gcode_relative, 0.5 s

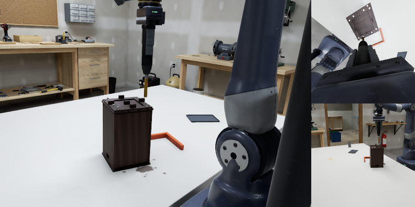R 425 -44 368, -1 0 -100, 87 -49 -1, 33. Base. Camera -120 509 436, 64 -71 -29, -73 -68 6

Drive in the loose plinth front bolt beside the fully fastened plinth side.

G91 G1 X-13.8 Y18.6 Z8.3 A0.1 B0.5 C-2.2 S0.0
